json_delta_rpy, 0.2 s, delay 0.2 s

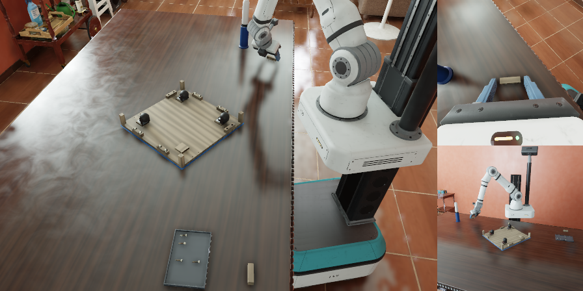R 142 -508 22, -45 -43 -78, -70 72 0, 60. Base. Camera 612 829 776, -13 -72 -68, -99 17 0

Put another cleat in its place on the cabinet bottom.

{"arm": {"position": {"x": 0.7, "y": 0.1, "z": 0.5}, "rotation": {"roll": -1.3, "pitch": 1.3, "yaw": 0.0}}}
